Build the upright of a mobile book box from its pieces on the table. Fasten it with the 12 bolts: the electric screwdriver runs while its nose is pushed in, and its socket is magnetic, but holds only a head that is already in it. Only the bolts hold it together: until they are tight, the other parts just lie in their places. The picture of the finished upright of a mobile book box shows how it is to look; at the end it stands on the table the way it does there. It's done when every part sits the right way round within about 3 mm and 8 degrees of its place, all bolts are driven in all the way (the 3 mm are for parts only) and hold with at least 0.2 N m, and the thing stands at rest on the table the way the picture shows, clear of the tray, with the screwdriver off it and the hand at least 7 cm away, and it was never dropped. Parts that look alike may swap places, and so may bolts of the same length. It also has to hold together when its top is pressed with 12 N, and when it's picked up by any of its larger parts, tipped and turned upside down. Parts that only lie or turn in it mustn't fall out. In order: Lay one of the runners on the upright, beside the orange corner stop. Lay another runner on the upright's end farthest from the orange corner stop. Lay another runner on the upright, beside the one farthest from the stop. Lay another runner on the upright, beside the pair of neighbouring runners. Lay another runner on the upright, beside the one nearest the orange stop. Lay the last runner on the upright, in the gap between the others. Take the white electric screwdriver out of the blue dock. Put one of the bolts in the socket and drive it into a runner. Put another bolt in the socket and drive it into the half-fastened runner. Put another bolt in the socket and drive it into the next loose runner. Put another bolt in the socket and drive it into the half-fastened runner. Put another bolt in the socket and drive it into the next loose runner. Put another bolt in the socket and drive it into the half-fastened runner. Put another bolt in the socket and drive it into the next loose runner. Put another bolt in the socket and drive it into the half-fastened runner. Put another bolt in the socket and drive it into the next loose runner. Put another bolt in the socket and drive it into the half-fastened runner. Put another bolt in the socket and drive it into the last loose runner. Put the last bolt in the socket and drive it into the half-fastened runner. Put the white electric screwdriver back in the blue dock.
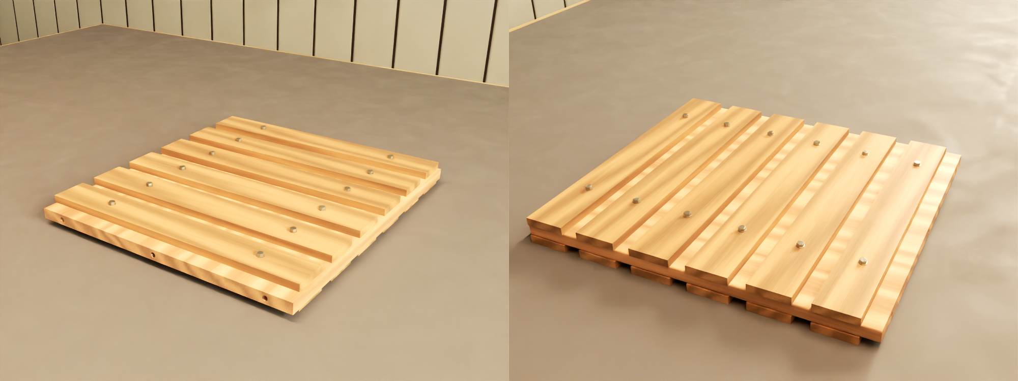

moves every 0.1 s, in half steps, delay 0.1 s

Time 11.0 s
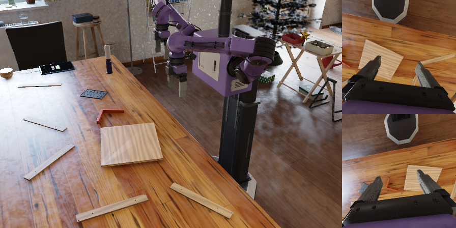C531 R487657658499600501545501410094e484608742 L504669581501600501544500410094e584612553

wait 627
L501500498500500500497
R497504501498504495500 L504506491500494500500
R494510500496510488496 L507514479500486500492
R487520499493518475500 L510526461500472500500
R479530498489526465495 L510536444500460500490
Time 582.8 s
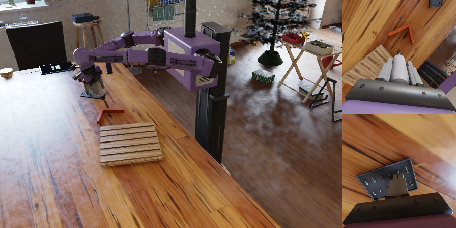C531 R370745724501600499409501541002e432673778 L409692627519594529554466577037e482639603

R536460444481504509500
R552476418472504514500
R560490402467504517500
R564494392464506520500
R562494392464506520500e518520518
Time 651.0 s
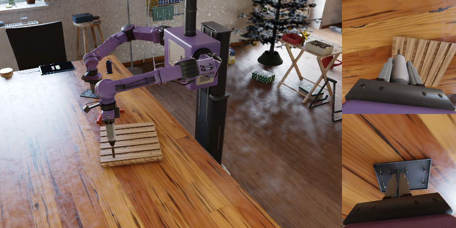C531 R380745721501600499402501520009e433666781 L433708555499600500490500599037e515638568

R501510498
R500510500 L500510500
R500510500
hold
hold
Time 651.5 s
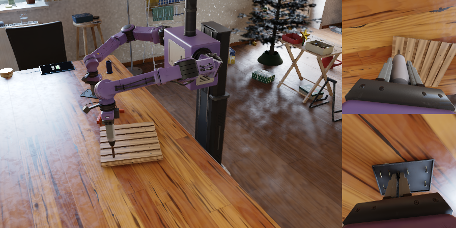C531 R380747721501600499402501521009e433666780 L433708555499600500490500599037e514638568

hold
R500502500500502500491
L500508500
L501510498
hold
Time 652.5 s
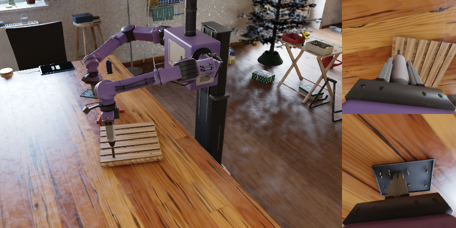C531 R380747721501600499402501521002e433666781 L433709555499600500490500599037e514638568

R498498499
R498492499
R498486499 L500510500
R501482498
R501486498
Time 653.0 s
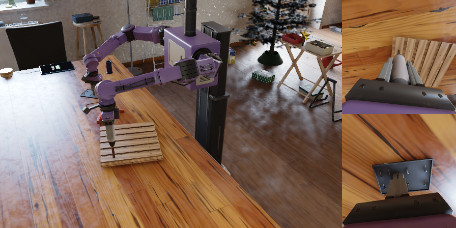C531 R380745721501600499402501521002e433666781 L433709555499600500490500599037e514638568

L501508498
R499496497
hold
hold
R500500500
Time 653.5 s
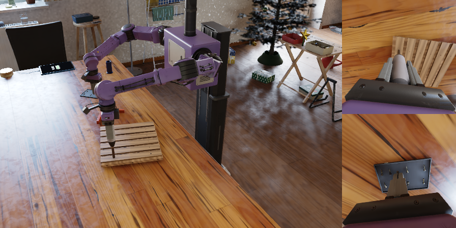C531 R380744721501600499402501521002e433665781 L433709555499600500490500599037e514638568

L503510499
L503508499
hold
hold
L501508498
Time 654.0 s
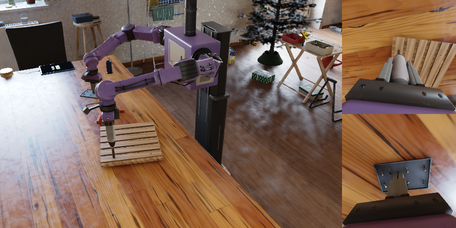C531 R380744721501600499402501521002e433665781 L433709555499600500490500599037e514638568

hold
hold
L502508501
hold
L500508500
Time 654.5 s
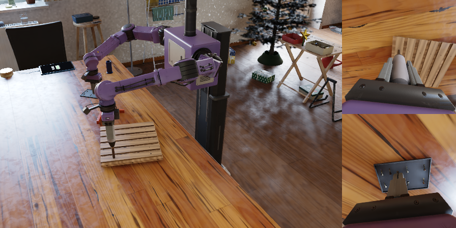C531 R380744721501600499402501521002e433665781 L433709555499600500489500599037e514638568

L500510500
L500508500
hold
hold
hold
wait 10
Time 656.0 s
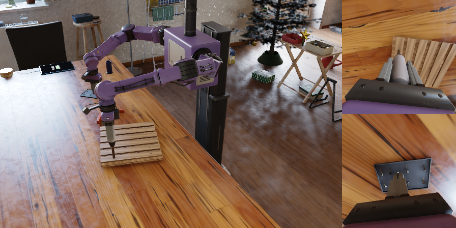C531 R380744721501600499402501521002e433665781 L433709555499600500490500599037e514638568

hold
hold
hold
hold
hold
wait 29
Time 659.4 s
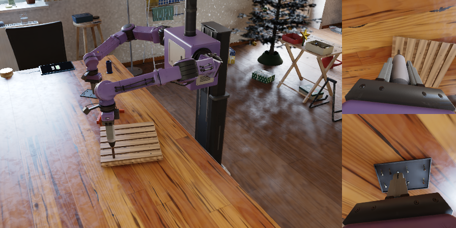C531 R380744721501600499402501521002e433665781 L433709555499600500490500599037e514638568

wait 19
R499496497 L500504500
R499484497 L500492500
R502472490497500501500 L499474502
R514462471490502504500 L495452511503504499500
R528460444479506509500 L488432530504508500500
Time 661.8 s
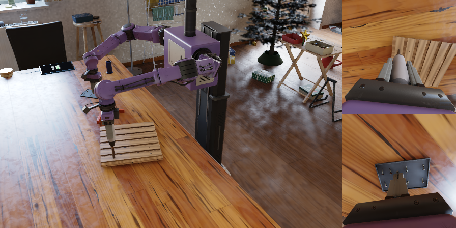C531 R380741720501600498402501521003e433664782 L433708555500600500490500599037e514637568

R541470417469510513500 L478438564509518499500
R549484399461514516500 L470458594512524498500
R551496389458514517500 L465476611514530497500
R552500385456514518500 L465484615517532496500
R557500383456514518500e507528505 L466486614517532496500
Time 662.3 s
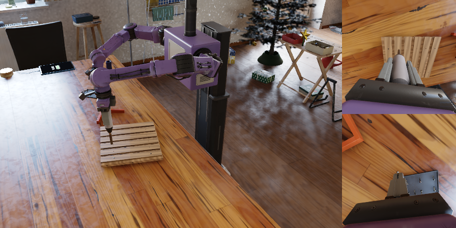C531 R389736700488596475405496530002e436666785 L427698571502600508505492600037e508634573

R560498382453514519500 L465486611517532496500
R561496380455514520500 L463484610516532498500
R559496379456514518500 L462482612516532498500
R562498376456514518500 L466484614516532498500
R562500376454514518500e489568454 L468482614514532497500
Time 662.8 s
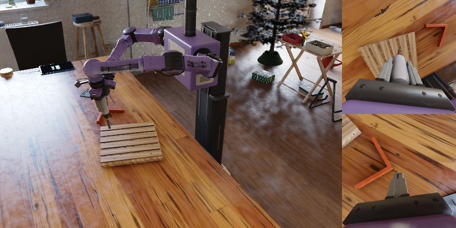C531 R401736674471581448409495542002e434673781 L419695596508598519529480594037e497634582

R561496380453514519500 L469482615515532495500
R557492385453514519500 L468482612514530497500
R553490392456514518500 L469484602514528497500
R550488402461512516500 L472488588513524499500
R540482419469510513500e515574443 L479492565510518498500
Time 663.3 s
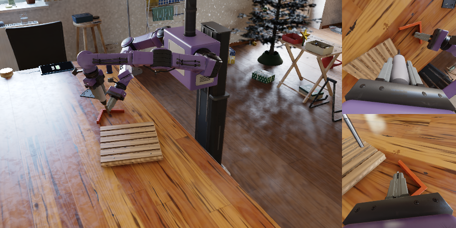C531 R414735647455553428415499553002e434691768 L411692621516595527550468580037e485637597

R527476440478508510500 L486494544507512499500
R514470460486506507500 L494494524
R503470477 L498496510502502501500
R500480489
hold
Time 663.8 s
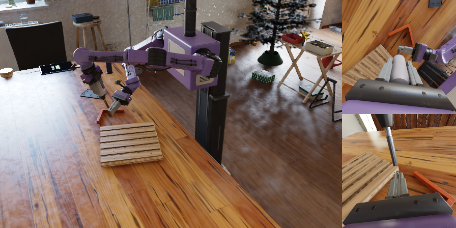C531 R417730638449543425417501556002e434697761 L409691627518594529554466577037e482639602

R500496500
hold
L502496501
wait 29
R500496500
R498490499
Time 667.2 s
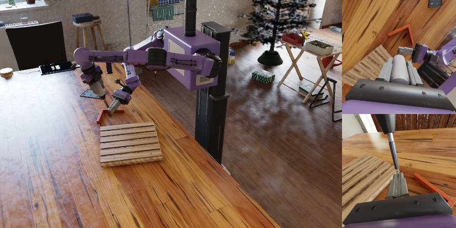C531 R417729638449543425417501556002e434696761 L409691627518594529554466577037e482638601

R494486498
R494484498
R495486496
R497486497
R498486495
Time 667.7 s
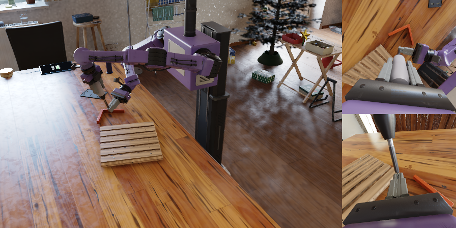C531 R416727637450543425417501556002e433695761 L409691627518594529554466577037e482638602

R498484495497500501500
R498482495
R498480495
R498480495
R499484497
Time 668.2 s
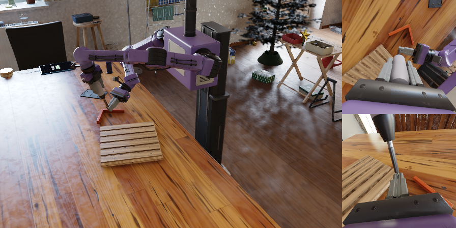C531 R416725637450544426418501557002e432694760 L409690627518594529554466577037e482638602

hold
R501490498
R502492496
R500492496
R497492497
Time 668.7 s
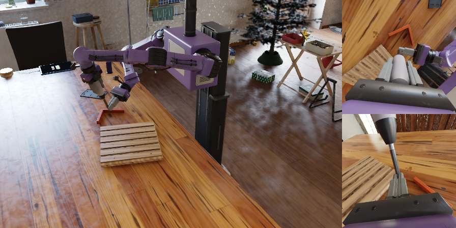C531 R416724636450544425417501556002e432694760 L409690627518594529554466577037e482638602

R496492500
R497496501
R499502502
R499504502
R499504502
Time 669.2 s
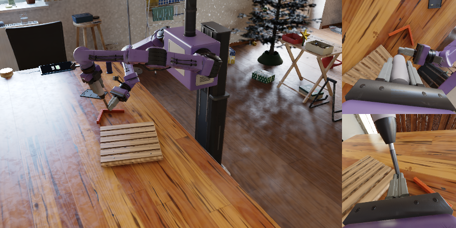C531 R416725637450543425417501556002e433694761 L409690627517594529554466577037e482638601

hold
hold
hold
hold
hold
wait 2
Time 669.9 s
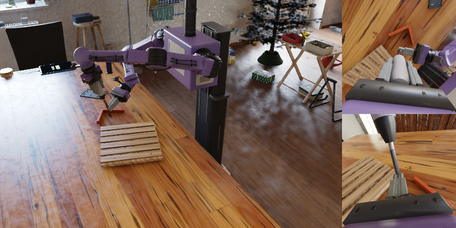C531 R416725637450543425417501556002e433694761 L409691627517594529554466577037e482638601

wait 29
R500500500500500500514
R500500500500500500508
hold
hold
hold
hold
R503500503 L503494497
R509496515500502500500 L506484492
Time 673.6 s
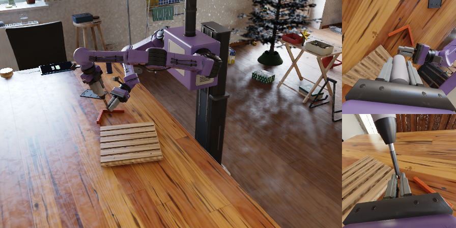C531 R416725637450543425417501556010e433694761 L409691627518594530554466577037e482638601

R514492530500506496500 L512476481498496499500
R508492549497514481500 L532480466493488501500
R495496565494522467500 L558492450488482502500
R481504572492532451500 L583506437488476504500
R469508574492538442500e515480552 L599512429488470504500
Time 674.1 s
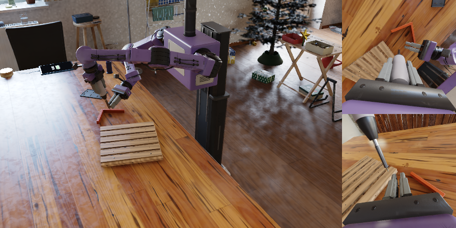C531 R416724646449548428423512563010e434691769 L415689621515595526549470582037e491633589

R464512572489544437500 L604514422486468503500
R460512570489544437500 L603512419486468503500
R462514571491548438500 L603510419486468503500
R464516572493548439500 L604508417486468503500
R466518570492552440500 L604508416484468502500
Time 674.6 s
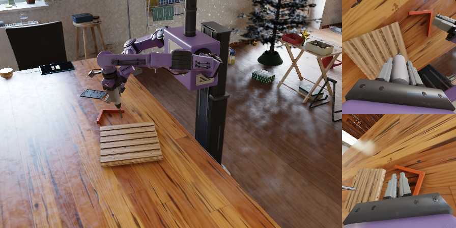C531 R408727661454566441462546580010e437687779 L437692604506598518528481594037e517630570

R468516571493554443500 L604510416484468502500
R466512572494556446500 L603512419484468502500
R464510576497558449500 L601512423484468502500
R461510577499560450500 L598512426484470502500
R461512577502562453500e507490514 L594512431487470501500
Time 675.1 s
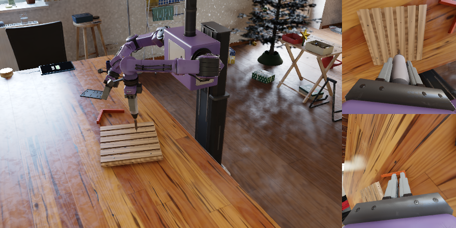C531 R400730679464582456525554581010e440682785 L462695584499600506503494600037e543634561

R464510576503562456500 L577520441488476502500
R467508575504564458500 L558524455491482501500
R466508577506566459500 L534528471494490500500
R463508578507568462500 L517526485
R465510579508570464500 L507518494
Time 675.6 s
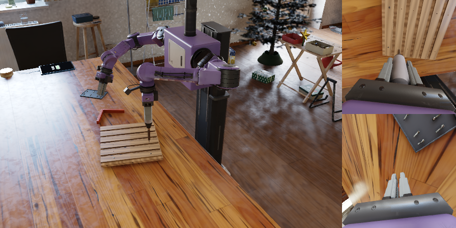C531 R392732696475593474575535556010e440679786 L474701575498600500490500600037e557643560

R467510579511570468500 L503508499
R469510580512570470500
R466508581514570471500
R466508577515568474500e492502488
R467512569514564476500
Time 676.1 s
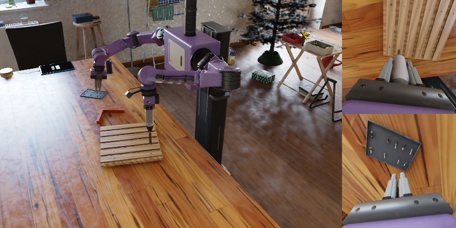C531 R385734712487599490598514515010e439678786 L474702575498600500490500600037e557643560

R472524556513552479500
R480536544511540485500 L500498500
R489542526506524492500
R495540513
R498526504
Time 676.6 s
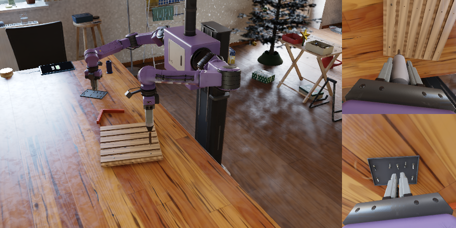C531 R380740722499600500599501483010e438680783 L474702575498600500490500600037e557643560

hold
R500502500
hold
hold
hold
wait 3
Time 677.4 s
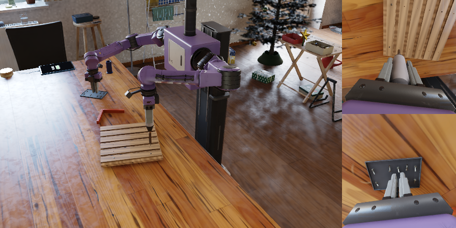C531 R380743722499600500598502483010e438681783 L474702575498600500490500600037e557643560

hold
hold
hold
hold
hold
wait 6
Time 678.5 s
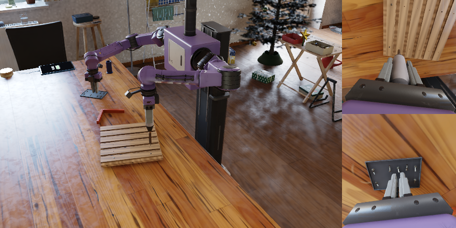C531 R380743722499600500598502483010e438681783 L474702575498600500490500600037e557643560

hold
hold
hold
hold
hold
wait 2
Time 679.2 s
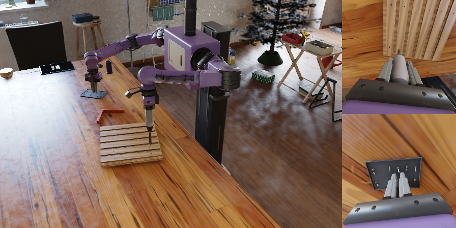C531 R380743722499600500598502483010e438681783 L474702575498600500490500600037e557643560

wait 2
L499498502
L497502503
L497504503
L495506502
L497508501
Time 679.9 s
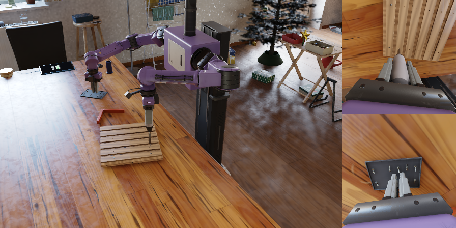C531 R380743722499600500598502483010e438681783 L473703575498600499490500600037e556643560

L497508501
L499508502
L499504502
L499502502
hold
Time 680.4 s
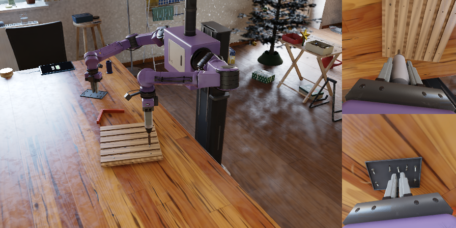C531 R380743722499600500598502483010e438681783 L473705575498600500490500600037e555643559

L500500500
hold
L500500500
L498500499
L498500499
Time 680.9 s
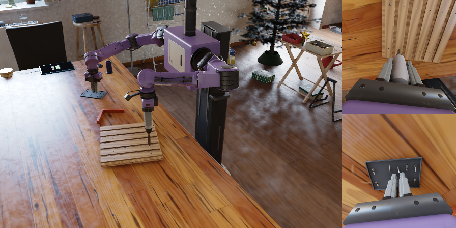C531 R380743722499600500598502483010e438681783 L473706575498600500490500600037e555643559

L500500500
hold
L502504501
L500508500
L500510500
